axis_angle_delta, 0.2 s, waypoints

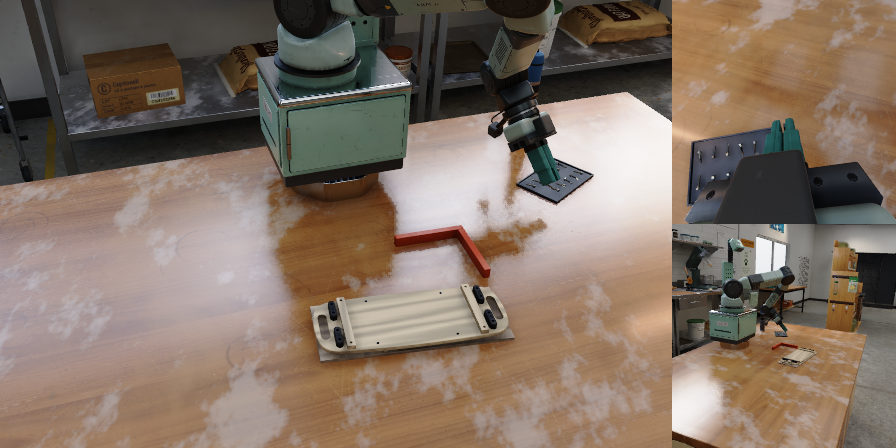R 221 377 822, 65 21 -73, 42 -90 12, 6. Camera 1178 -361 1541, -77 24 -59, 30 95 0

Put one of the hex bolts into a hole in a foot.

position: 3.0 -3.1 1.9; rotation: -0.37 0.89 0.25 9.4; gripper: 0.4
